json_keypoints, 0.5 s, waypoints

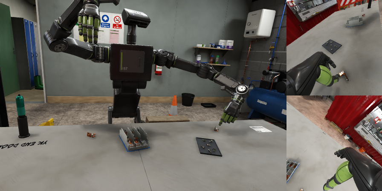R 515 -214 469, 0 0 -100, 100 0 0, 96, tips 15 -12 123, 21 106 124, 4 106 125, -13 107 122, -28 104 102. L 430 492 63, -21 -22 -95, -72 70 0, 13, tips 15 -27 124, 15 -67 126, 6 -43 74, -10 -40 66, -22 -39 59. Base. Camera 1237 -176 441, -94 22 -25, 21 98 6
{"right": {"points": [515.6, -214.4, 588.9, 457.2, -214.4, 469.1, 573.1, -214.1, 468.7], "thumb": [14.9, -11.9, 123.1], "index": [21.1, 105.6, 124.2], "middle": [3.9, 106.2, 125.3], "ring": [-12.6, 106.7, 121.6], "little": [-28.2, 104.4, 102.2]}, "left": {"points": [455.7, 518.8, 177.0, 418.0, 503.8, 62.8, 441.7, 480.8, 62.8], "thumb": [14.8, -27.0, 124.4], "index": [15.2, -66.6, 125.8], "middle": [6.2, -43.4, 73.9], "ring": [-9.8, -40.1, 65.8], "little": [-21.7, -38.9, 59.3]}, "base": [0.0, 0.0, 0.000]}

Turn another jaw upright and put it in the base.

{"right": {"points": [515.6, -214.5, 588.9, 457.2, -214.3, 469.1, 573.2, -214.0, 468.7]}, "left": {"points": [445.2, 512.0, 128.1, 409.0, 493.8, 13.9, 434.6, 472.6, 14.0], "thumb": [14.7, -27.1, 124.4], "index": [15.0, -66.4, 125.8], "middle": [6.6, -43.9, 73.5], "ring": [-9.9, -40.0, 66.0], "little": [-21.6, -38.9, 59.4]}, "base": [-0.1, 0.2, 0.000]}
